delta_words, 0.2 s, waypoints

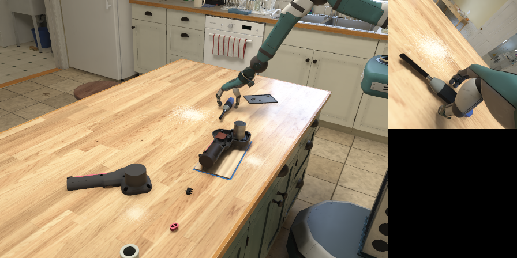R 186 628 1422, 1 100 2, -94 0 35, 58, tips 15 10 124, 24 84 126, 7 83 126. Base. Camera 653, 2 47 88, 100 -4 0

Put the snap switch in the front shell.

R right 1 up 19 away 1 tipaway 0 open 1t500500500i500500500m500500500 B500500500
